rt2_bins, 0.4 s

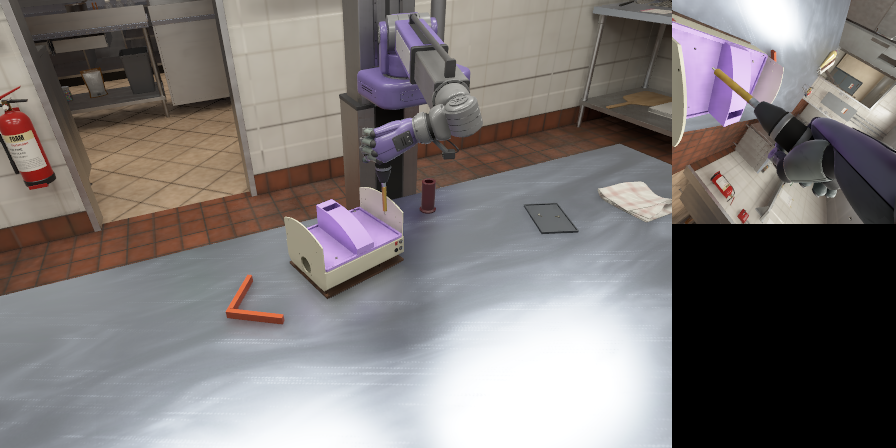R 572 -386 297, -92 -33 -21, 37 -89 -26, 0, tips 36 66 101, 19 31 75, 6 29 74, -8 26 68, -19 29 64. Base. Camera 1470 -762 711, -80 27 -53, 35 93 -6

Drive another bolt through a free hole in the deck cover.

0 128 125 101 124 128 120 255 128 128 128 128 128 128 128 128 128 128 128 128 128 128 128 128 128 128
